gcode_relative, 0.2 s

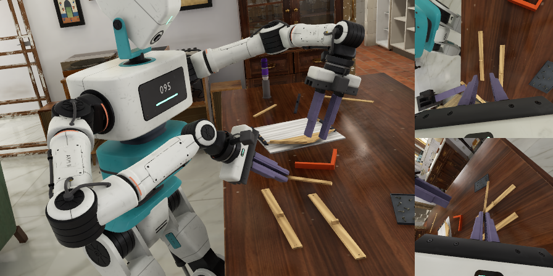R 465 -8 189, 45 63 -63, 0 -71 -71, 6. L 511 136 247, -26 -25 -93, 66 66 -36, 34. Base. Camera 795 -831 663, -50 78 -37, 86 49 -13

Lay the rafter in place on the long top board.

T1 G91 G1 X0.0 Y0.0 Z0.0 A0.0 B0.0 C0.0 S0.0
T2 G91 G1 X2.1 Y-7.4 Z-3.0 A-1.9 B1.5 C16.6 S34.0
